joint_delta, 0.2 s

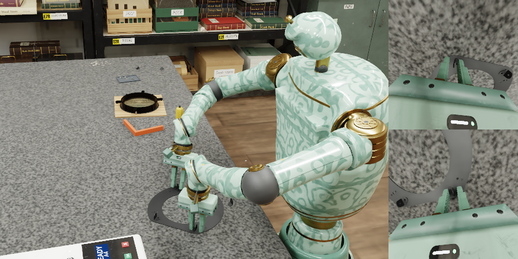R joints 57 49 -69 111 84 -86 29, 463 -191 19, 15 20 -97, 80 -60 0, 20. L joints 91 15 -110 92 104 -80 156, 458 39 18, -1 0 -100, 80 -60 0, 20. Torso joints 277. Base. Camera 808 1136 975, -25 -84 -47, -96 27 4

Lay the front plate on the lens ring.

R500499500498500500499480 L500500500499502499499480 B500500500
